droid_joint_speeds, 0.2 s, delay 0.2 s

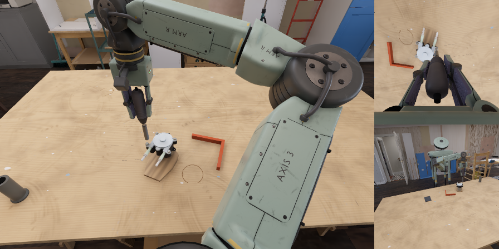R joints 45 116 -73 104 -61 99 -106, 650 111 232, 0 1 -100, 14 99 1, 31. Torso joints 581. Base. Camera 239 -3 556, 73 -3 -68, -4 -100 0

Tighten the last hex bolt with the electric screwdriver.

[0.02, -0.01, 0.00, 0.08, 0.00, -0.03, 0.05, 0.88, 0.000, 0.000, 0.000, 0.00]
